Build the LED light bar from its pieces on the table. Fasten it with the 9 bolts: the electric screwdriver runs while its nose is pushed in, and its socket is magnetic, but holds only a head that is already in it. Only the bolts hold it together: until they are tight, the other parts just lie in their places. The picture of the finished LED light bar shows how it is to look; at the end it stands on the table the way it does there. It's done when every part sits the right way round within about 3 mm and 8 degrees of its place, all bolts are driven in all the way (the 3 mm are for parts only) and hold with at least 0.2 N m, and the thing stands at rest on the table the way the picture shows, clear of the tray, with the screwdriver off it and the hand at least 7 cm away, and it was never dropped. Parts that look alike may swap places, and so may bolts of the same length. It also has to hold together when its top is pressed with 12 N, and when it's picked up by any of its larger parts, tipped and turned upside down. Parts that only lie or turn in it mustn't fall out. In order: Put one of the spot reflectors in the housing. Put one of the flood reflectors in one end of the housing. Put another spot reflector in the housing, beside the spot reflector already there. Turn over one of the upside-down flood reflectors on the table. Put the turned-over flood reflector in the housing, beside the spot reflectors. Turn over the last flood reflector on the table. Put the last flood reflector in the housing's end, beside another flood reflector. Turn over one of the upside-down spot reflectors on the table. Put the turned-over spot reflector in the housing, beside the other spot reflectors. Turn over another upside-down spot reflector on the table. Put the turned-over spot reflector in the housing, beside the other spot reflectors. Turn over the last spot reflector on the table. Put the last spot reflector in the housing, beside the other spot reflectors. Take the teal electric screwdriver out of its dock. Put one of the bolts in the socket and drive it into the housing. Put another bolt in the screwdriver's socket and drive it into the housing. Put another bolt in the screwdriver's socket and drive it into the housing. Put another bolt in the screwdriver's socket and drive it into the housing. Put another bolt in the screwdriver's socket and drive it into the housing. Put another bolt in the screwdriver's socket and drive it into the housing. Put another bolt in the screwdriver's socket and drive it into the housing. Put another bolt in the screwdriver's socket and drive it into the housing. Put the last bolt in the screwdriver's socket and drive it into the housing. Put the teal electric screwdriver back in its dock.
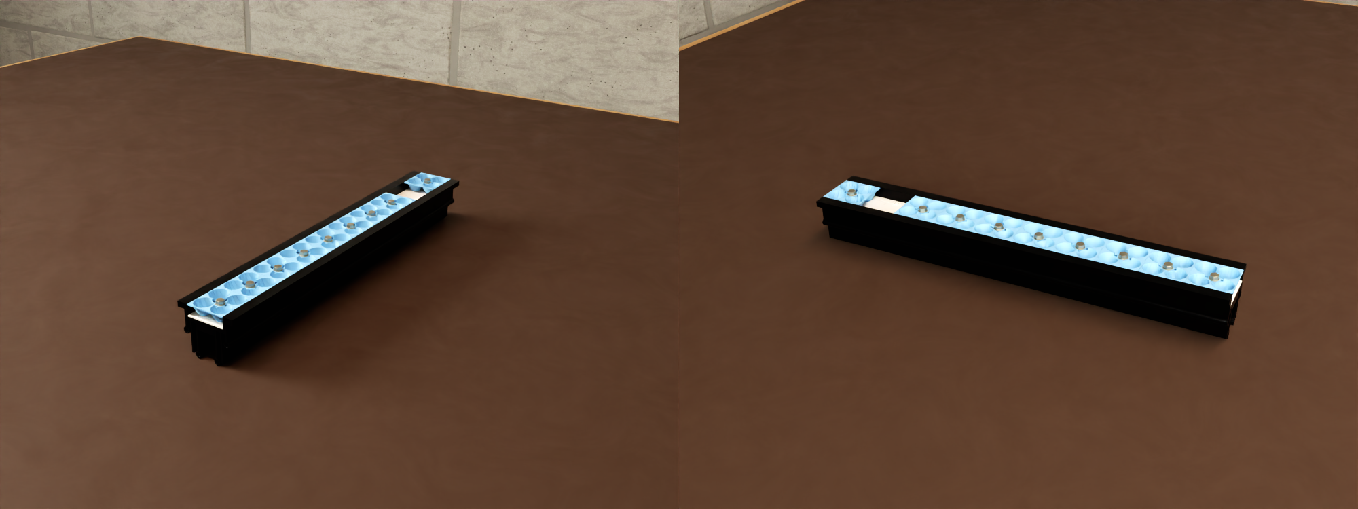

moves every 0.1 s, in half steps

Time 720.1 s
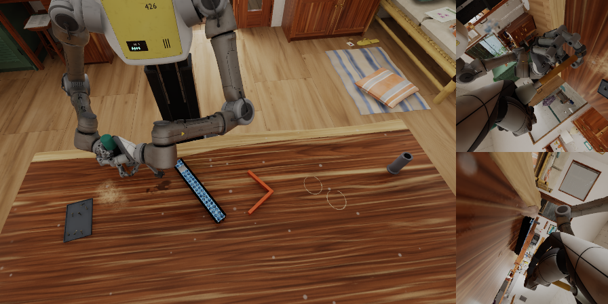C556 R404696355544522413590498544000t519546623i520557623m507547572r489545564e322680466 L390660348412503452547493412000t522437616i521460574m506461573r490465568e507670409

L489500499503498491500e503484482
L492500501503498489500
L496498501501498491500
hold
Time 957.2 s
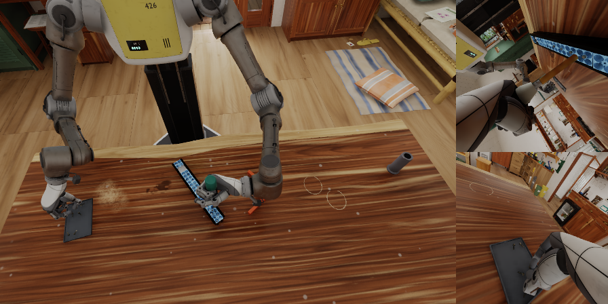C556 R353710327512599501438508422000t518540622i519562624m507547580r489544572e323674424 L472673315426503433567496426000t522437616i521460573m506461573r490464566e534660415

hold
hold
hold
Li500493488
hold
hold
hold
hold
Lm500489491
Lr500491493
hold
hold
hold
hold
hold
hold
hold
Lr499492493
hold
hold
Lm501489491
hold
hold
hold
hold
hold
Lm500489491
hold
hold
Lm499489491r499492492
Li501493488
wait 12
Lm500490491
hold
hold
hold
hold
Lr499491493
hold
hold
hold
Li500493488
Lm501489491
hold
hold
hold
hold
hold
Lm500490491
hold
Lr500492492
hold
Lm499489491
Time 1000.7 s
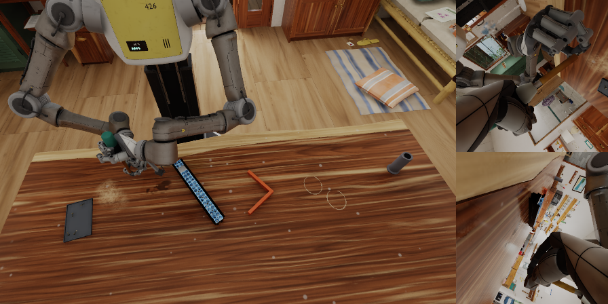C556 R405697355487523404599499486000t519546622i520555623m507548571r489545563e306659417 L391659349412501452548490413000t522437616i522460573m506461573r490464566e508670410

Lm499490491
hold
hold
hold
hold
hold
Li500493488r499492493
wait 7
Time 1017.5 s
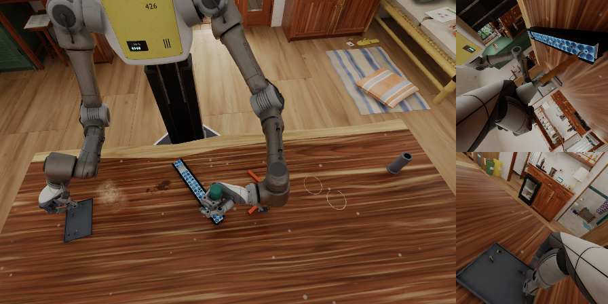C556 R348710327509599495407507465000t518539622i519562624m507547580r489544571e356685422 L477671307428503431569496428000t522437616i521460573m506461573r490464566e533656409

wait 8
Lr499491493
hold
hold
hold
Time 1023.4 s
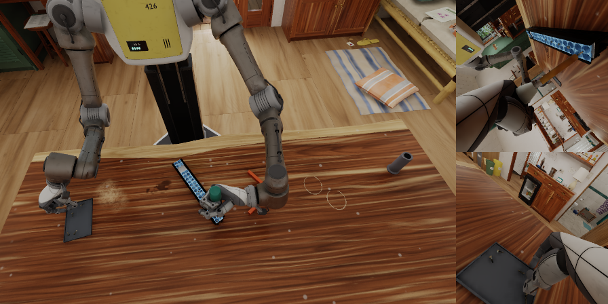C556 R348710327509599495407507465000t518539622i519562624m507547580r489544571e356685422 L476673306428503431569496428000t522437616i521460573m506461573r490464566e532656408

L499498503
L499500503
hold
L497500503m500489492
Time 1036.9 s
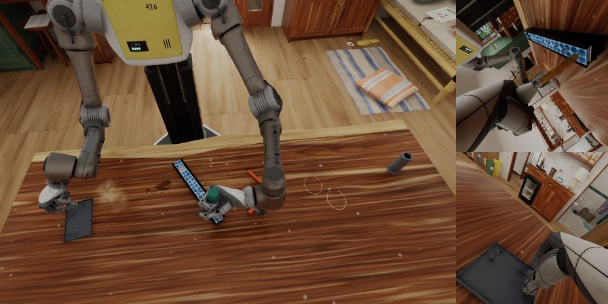C556 R348710327509599495407507465000t518539622i519562624m507547580r489544571e356685422 L475675306428503431569496428000t522437616i522460573m506461573r490464566e532657408

L497498505
L497498503
L498498501
L499498498m500489492
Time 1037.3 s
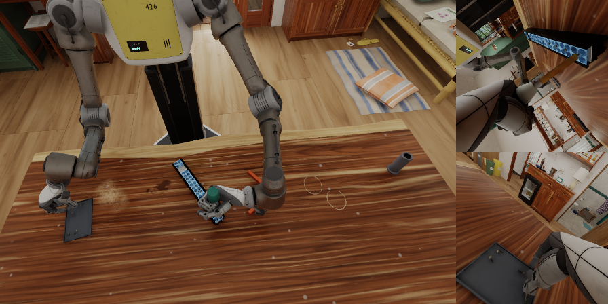C556 R348710327509599495407507465000t518539622i519562624m507547580r489544571e356685422 L475675306428503431569496428000t522437616i522460573m505461573r490464566e532657408

L501498496
L503496495
L503496497
L504496499
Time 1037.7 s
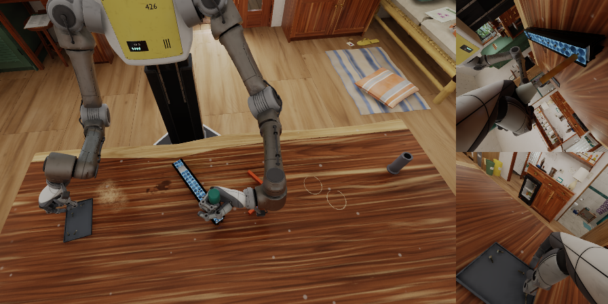C556 R348710327509599495407507465000t518539622i519562624m507547580r489544571e356685422 L475675305428504431569497428000t522437616i522460573m506461573r490464566e531656407

L501498502m500490491
L497498505
L496498508
L495500506
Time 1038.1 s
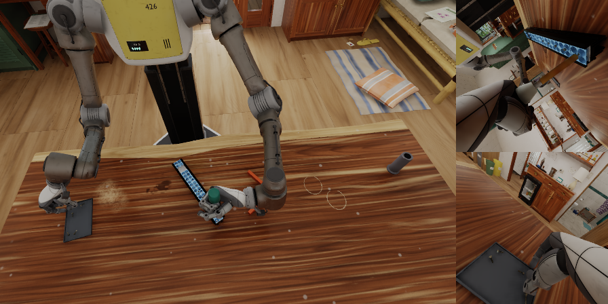C556 R348710327509599495407507465000t518539622i519562624m507547580r489544571e356685422 L475675306428503431569496428000t522437616i522460573m506461573r490464566e531657407

L497502505
hold
L499504503
L499506503
Lm501490491
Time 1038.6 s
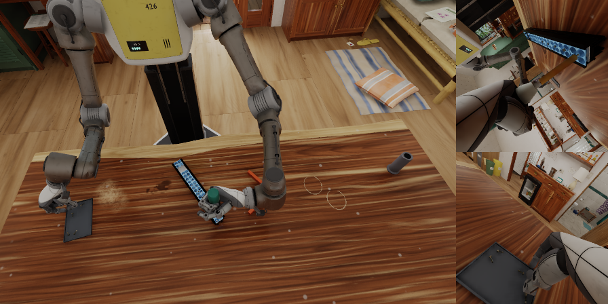C556 R348710327509599495407507465000t518539622i519562624m507547580r489544571e356685422 L475676306428504431569496428000t522437616i522460573m506461573r490464566e531657407

hold
L501504502e484506497
hold
L499506503
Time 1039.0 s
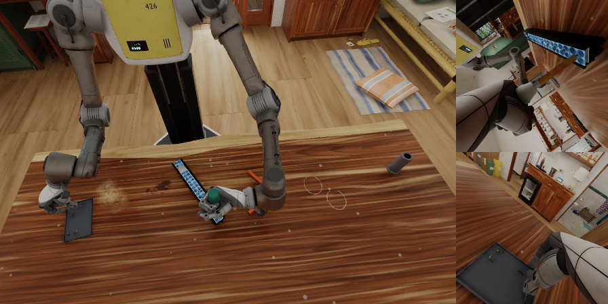C556 R348710327509599495407507465000t518539622i519562624m507547580r489544571e356685422 L475676306428504431569496428000t522437616i522460573m506461573r490464566e530657407

Li500493488
L499504503m500490491
L499504503
hold
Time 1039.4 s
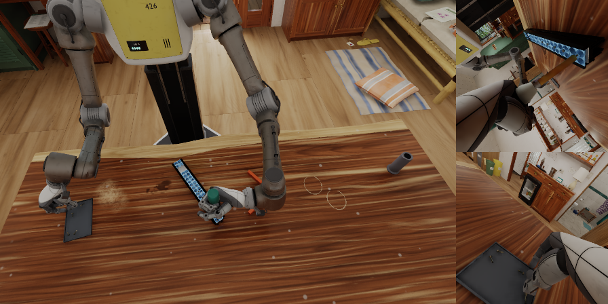C556 R348710327509599495407507465000t518539622i519562624m507547580r489544571e356685422 L475676306428505431569496428000t522437616i521460573m506461573r490464566e530657407

hold
hold
Lm500489491
hold
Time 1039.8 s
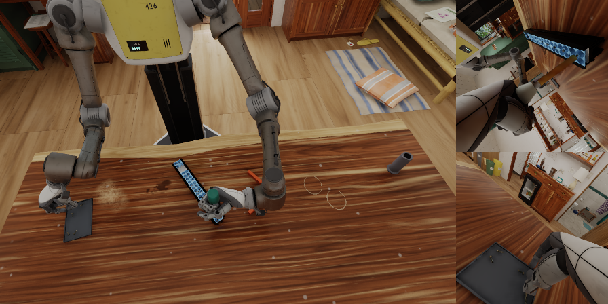C556 R348710327509599495407507465000t518539622i519562624m507547580r489544571e356685422 L475676306428505431569496428000t522437616i521460573m506461573r490464566e530657407

L501506502
hold
hold
L501506504
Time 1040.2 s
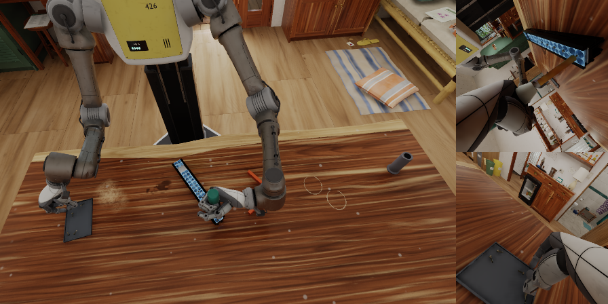C556 R348710327509599495407507465000t518539622i519562624m507547580r489544571e356685422 L475677306428505431569496428000t522437616i521460573m506461573r490464566e530657407

Lm499489492
hold
hold
hold
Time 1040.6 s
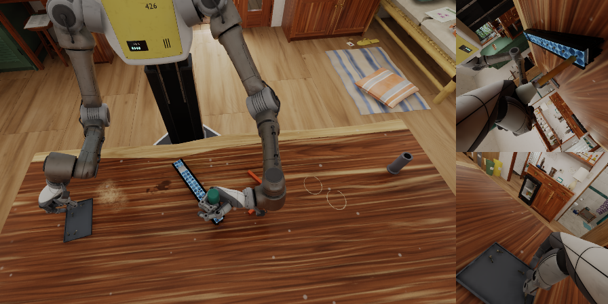C556 R348710327509599495407507465000t518539622i519562624m507547580r489544571e356685422 L475677306428505431569496428000t522437616i521460573m505461573r490464566e530657407

L501506502m500490491e485508499
L501508502
hold
L499508504
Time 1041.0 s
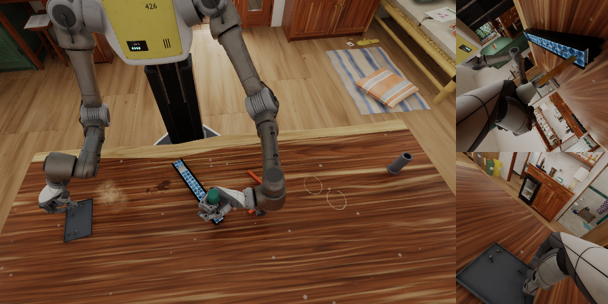C556 R348710327509599495407507465000t518539622i519562624m507547580r489544571e356685422 L475677306428505431569496428000t522437616i521460573m505461573r490464566e529658407

hold
Lm501490491
Li501494488
hold
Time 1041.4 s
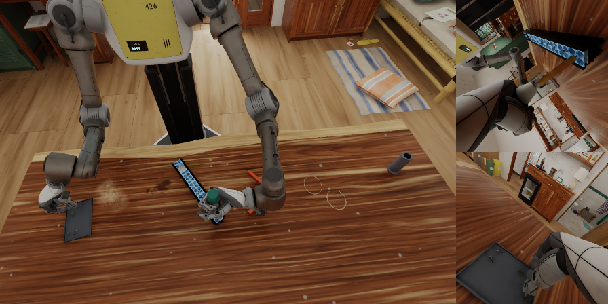C556 R348710327509599495407507465000t518539622i519562624m507547580r489544571e356685422 L475677306428505431569496428000t522437616i521460573m506461573r490464566e529658407

hold
hold
hold
hold
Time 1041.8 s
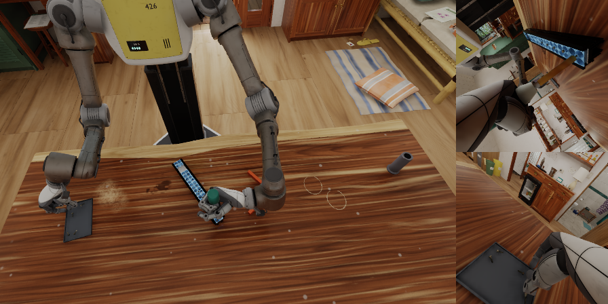C556 R348710327509599495407507465000t518539622i519562624m507547580r489544571e356685422 L475677306428505431569496428000t522437616i522460573m506461573r490464566e529658407

hold
hold
hold
hold
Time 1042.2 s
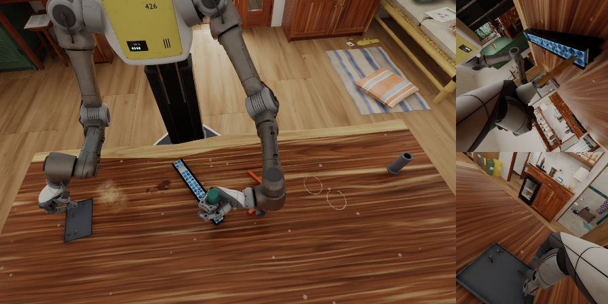C556 R348710327509599495407507465000t518539622i519562624m507547580r489544571e356685422 L475677306428505431569496428000t522437616i522460573m506461573r490464566e529658407

hold
hold
hold
hold
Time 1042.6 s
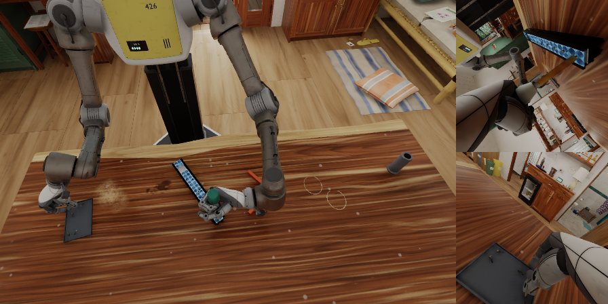C556 R348710327509599495407507465000t518539622i519562624m507547580r489544571e356685422 L475677306428505431569496428000t522437616i522460573m506461573r490464566e529658407

hold
Lm500489492
hold
Lr500492492
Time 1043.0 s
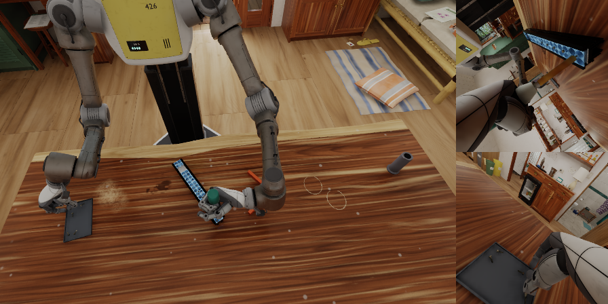C556 R348710327509599495407507465000t518539622i519562624m507547580r489544571e356685422 L475677306428505431569496428000t522437616i522460573m506461573r490464566e529658407

hold
hold
hold
hold
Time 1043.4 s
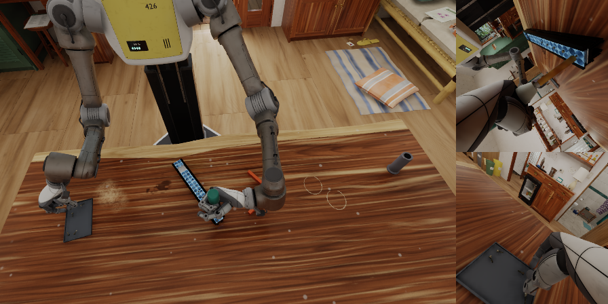C556 R348710327509599495407507465000t518539622i519562624m507547580r489544571e356685422 L475677306428505431569496428000t522437616i522460573m506461573r490464566e529658407

hold
Lm499490491
hold
Li500493488
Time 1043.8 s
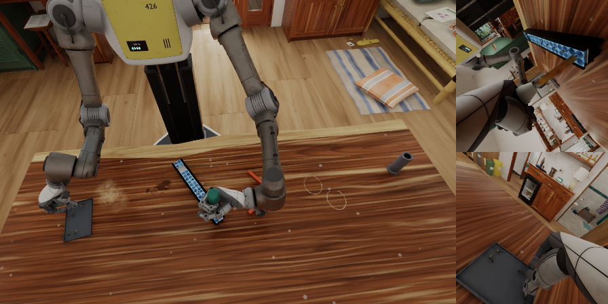C556 R348710327509599495407507465000t518539622i519562624m507547580r489544571e356685422 L475677306428505431569496428000t522437616i522460573m506461573r490464566e529658407

L499506504
L499500504
L500496506m500490491
L500492506
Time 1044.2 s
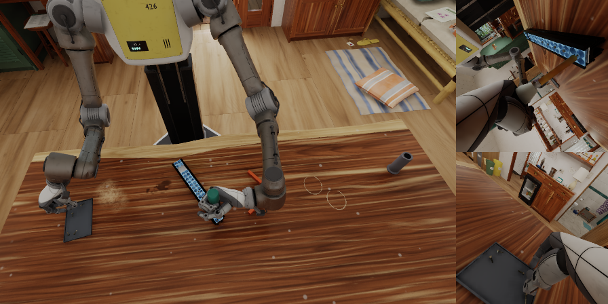C556 R348710327509599495407507465000t518539622i519562624m507547580r489544571e356685422 L475676306428505431569496428000t522437616i521460573m505461573r490464566e529658408

L498490507
L500490506
L501490504m501490491r499492493
hold
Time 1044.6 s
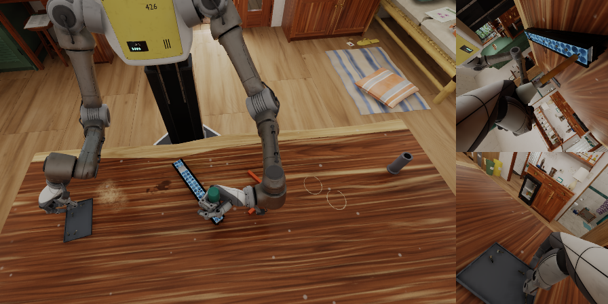C556 R348710327509599495407507465000t518539622i519562624m507547580r489544571e356685422 L475675307428503431569496428000t522437616i521460573m506461573r490464566e529659408

L499496504
L497498503500500500500
L496500501
L494500502
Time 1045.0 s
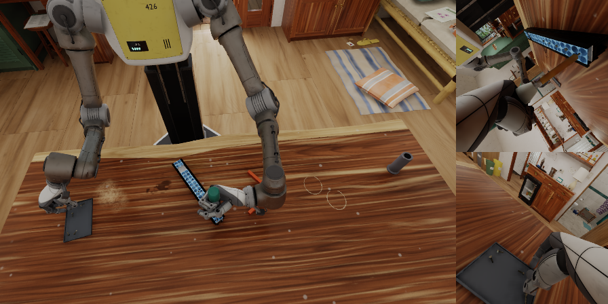C556 R348710327509599495407507465000t518539622i519562624m507547580r489544571e356685422 L475675307428503431569496428000t522437616i521460573m506461573r490464566e529659408

hold
L495498504i501493488
L495498504m500489492
L495498506
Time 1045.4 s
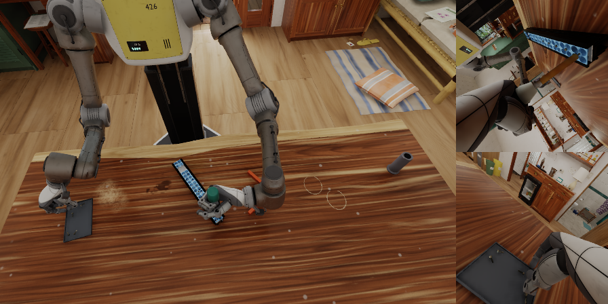C556 R348710327509599495407507465000t518539622i519562624m507547580r489544571e356685422 L474675307428503431569496428000t522437616i522460573m506461573r490464566e529659409

hold
L501498502
L502498499m499490491
L503498497
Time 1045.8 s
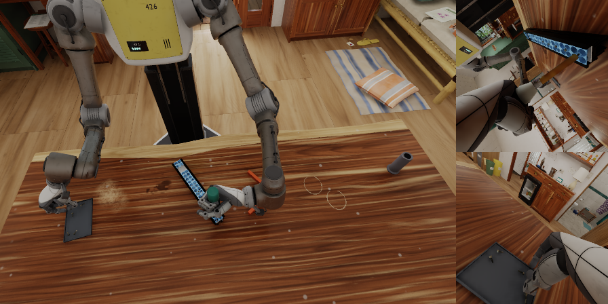C556 R348710327509599495407507465000t518539622i519562624m507547580r489544571e356685422 L475675307428503431569496428000t522437616i522460573m506461573r490464567e529659408

L503498497
L503496497
hold
L500498500
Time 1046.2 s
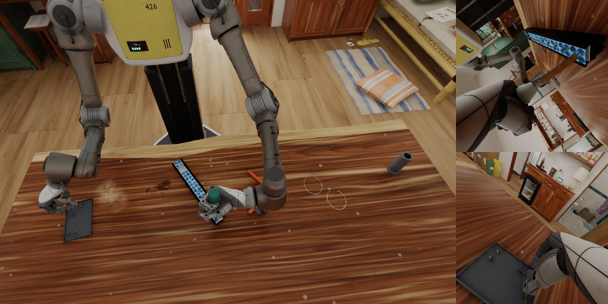C556 R348710327509599495407507465000t518539622i519562624m507547580r489544571e356685422 L475675306428503431569497428000t522437616i522460573m506461573r490464566e529659408

L499498503
L495500506m500490491
L495500506
L497500505
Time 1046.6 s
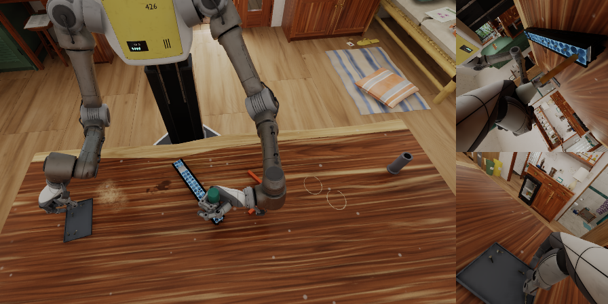C556 R348710327509599495407507465000t518539622i519562624m507547580r489544571e356685422 L475676306428503431569496428000t522437616i522460573m506461573r490464566e529659408

L501502502
L500504500
L498504501
L498504501r500492492
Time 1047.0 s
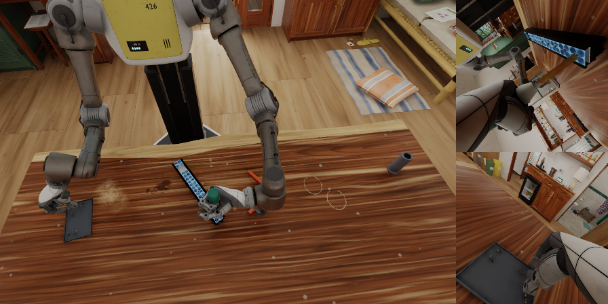C556 R348710327509599495407507465000t518539622i519562624m507547580r489544571e356685422 L475676306428504431569497428000t522437616i522460573m506461573r490464566e528659408

hold
hold
Lm501489491
hold
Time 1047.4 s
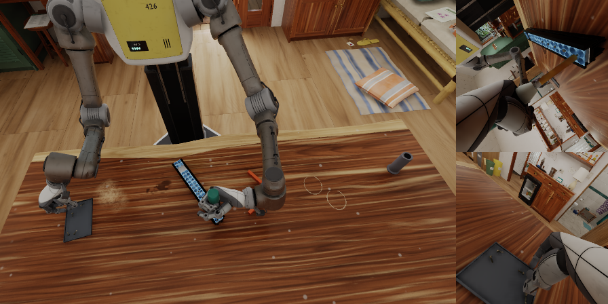C556 R348710327509599495407507465000t518539622i519562624m507547580r489544571e356685422 L475676306428504431569496428000t522437616i522460573m506461573r490464566e528659407

Lr499492492
L501504504i500493488
hold
hold
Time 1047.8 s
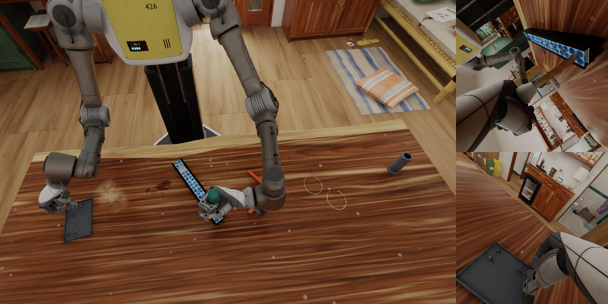C556 R348710327509599495407507465000t518539622i519562624m507547580r489544571e356685422 L475676306428504431569496428000t522437616i521460573m506461573r490464566e528659407

Lm500489492
L499504503
Lr499492493
hold
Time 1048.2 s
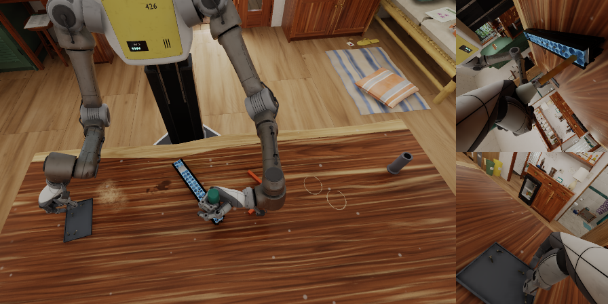C556 R348710327509599495407507465000t518539622i519562624m507547580r489544571e356685422 L475677306428504431569496428000t522437616i521460573m506461573r490464566e528659407

Lm499490491
L501504502
hold
L501504502
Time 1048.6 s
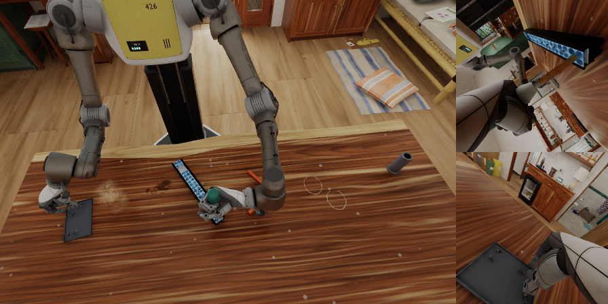C556 R348710327509599495407507465000t518539622i519562624m507547580r489544571e356685422 L475677306428504431569497428000t522437616i521460573m505461573r490464566e528659407

hold
L499504503
L499506503
hold
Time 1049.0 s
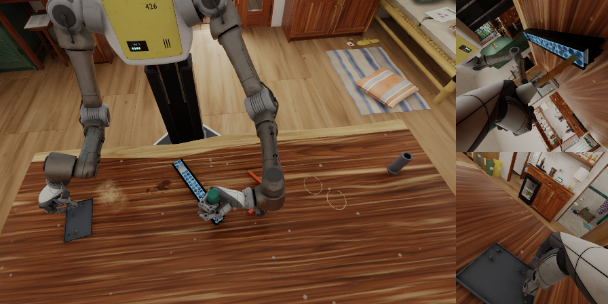C556 R348710327509599495407507465000t518539622i519562624m507547580r489544571e356685422 L475677306428504431569497428000t522437616i521460573m505461573r490464566e528659407

L501504502m501490491
hold
hold
hold
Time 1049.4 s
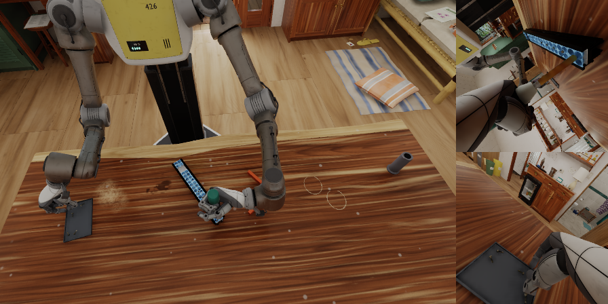C556 R348710327509599495407507465000t518539622i519562624m507547580r489544571e356685422 L475677306428505431569496428000t522437616i521460573m506461573r490464566e528659407

L501504504
hold
Lr500492492
hold
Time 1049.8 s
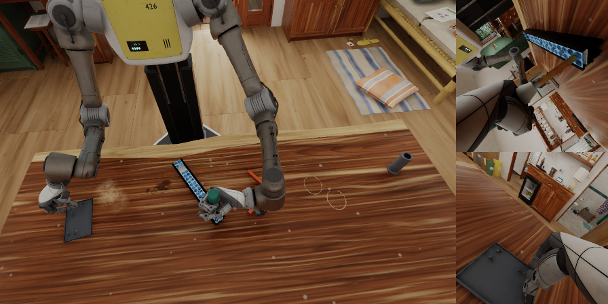C556 R348710327509599495407507465000t518539622i519562624m507547580r489544571e356685422 L475677306428504431569496428000t522437616i521460573m506461573r490464566e528659407

hold
Lm500489492
hold
hold
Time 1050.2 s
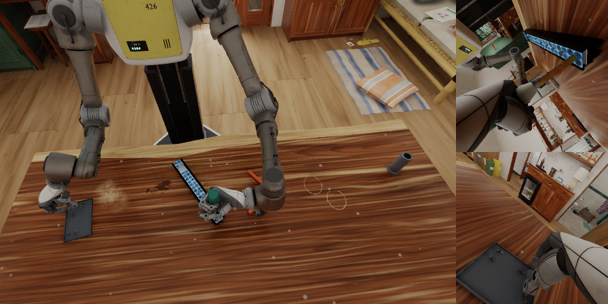C556 R348710327509599495407507465000t518539622i519562624m507547580r489544571e356685422 L475677306428504431569496428000t522437616i521460573m506461573r490464566e528659407

hold
hold
hold
Li501494488r499492493
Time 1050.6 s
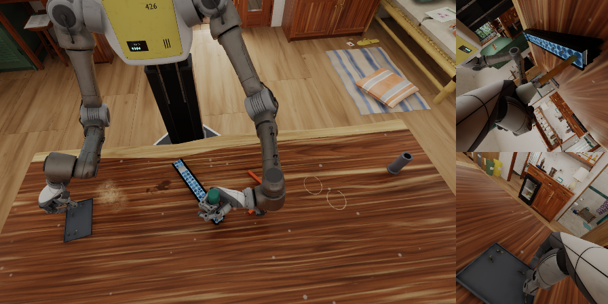C556 R348710327509599495407507465000t518539622i519562624m507547580r489544571e356685422 L475677306428504430569496428000t522437616i521460573m506461573r490464566e528659408

hold
L501502502
Lm499490491
hold
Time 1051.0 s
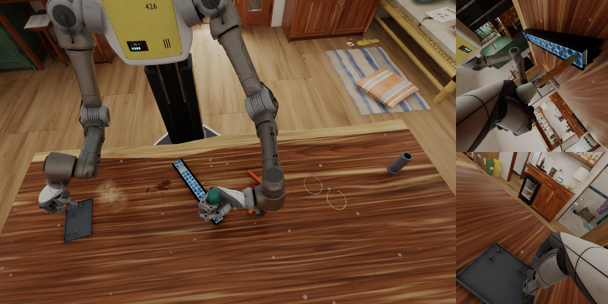C556 R348710327509599495407507465000t518539622i519562624m507547580r489544571e356685422 L475677306428504431569496428000t522437616i522460573m506461573r490464566e528659408

hold
hold
hold
hold
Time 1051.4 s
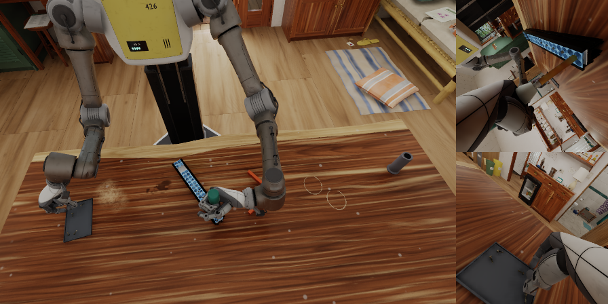C556 R348710327509599495407507465000t518539622i519562624m507547580r489544571e356685422 L475677306428504431569497428000t522437616i522460573m505461573r490464566e528659408

hold
Lm500489491
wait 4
Li500493489
Lm501489492
hold
